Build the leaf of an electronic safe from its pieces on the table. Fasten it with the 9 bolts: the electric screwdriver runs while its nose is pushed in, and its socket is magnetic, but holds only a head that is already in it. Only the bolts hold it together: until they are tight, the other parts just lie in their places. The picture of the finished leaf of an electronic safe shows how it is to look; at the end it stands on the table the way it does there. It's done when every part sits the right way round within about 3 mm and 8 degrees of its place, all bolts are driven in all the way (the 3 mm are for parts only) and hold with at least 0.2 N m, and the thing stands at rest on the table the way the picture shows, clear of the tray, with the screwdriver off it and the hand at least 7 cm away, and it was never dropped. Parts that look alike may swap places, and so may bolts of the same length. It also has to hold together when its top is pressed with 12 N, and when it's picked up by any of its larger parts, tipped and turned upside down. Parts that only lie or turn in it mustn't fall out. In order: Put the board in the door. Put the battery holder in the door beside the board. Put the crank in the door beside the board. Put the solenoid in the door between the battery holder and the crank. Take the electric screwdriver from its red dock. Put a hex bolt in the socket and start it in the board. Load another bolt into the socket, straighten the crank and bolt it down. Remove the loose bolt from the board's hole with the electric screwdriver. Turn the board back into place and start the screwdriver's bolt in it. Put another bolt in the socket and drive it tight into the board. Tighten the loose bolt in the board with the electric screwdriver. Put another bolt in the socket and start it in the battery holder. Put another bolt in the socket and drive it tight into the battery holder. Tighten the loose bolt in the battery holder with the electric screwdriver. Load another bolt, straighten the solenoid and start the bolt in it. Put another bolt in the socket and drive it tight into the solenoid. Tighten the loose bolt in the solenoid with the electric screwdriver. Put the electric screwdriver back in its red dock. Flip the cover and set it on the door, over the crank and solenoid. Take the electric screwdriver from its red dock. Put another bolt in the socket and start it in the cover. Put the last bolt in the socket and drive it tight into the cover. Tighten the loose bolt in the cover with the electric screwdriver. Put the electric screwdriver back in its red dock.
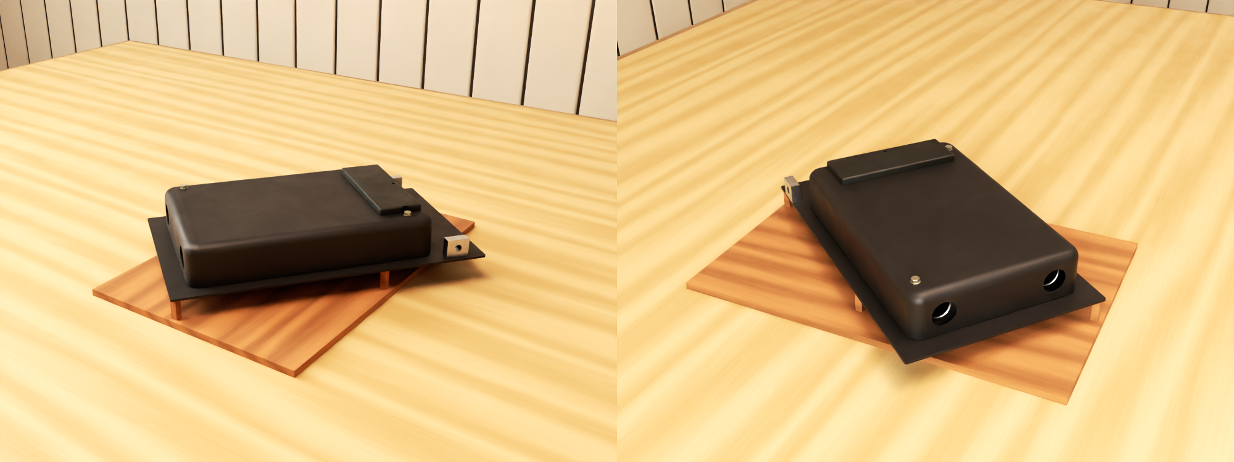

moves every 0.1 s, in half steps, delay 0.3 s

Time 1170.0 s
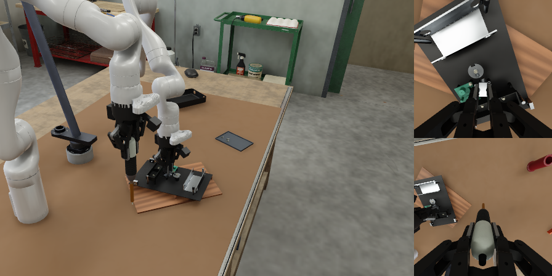C531 R457636448500600501455501410031e382534459 L476694511500600500437500422014e448557557

L500502500500472500500
L500500502500472500500
L498500500500474500500
L500500500500478498500
L502498500500484500500
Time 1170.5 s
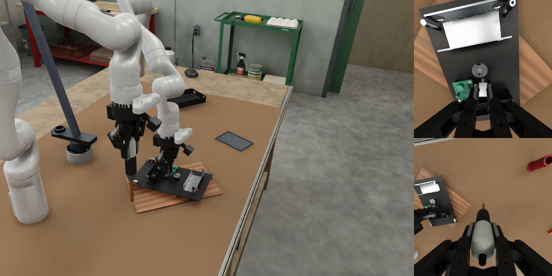C531 R457636448500600501455501410031e382534459 L476694511499600500458500409014e444558555

L500498500500490500500
hold
hold
L500500500
hold
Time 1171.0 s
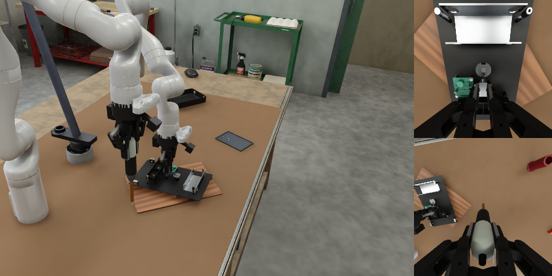C531 R457636448500600501455501410031e382534459 L476694511500600500473500404014e443558554

hold
hold
hold
hold
hold
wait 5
